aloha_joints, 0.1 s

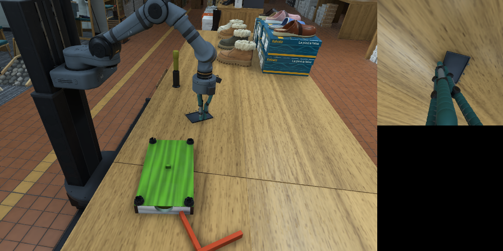R joints 15 -11 51 87 -13 49 71, 641 -66 31, 1 0 -100, -100 -4 -1, 9. Torso joints 702. Base. Camera 695 -981 610, -11 82 -57, 99 14 2
[0.256, -0.197, 0.885, 1.512, -0.227, 0.861, 1.243, 0.07, 0.702, 0.000, 0.000, 0.000]

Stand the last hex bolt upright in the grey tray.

[0.239, -0.167, 0.888, 1.506, -0.229, 0.865, 1.387, 0.06, 0.702, 0.000, 0.000, 0.000]
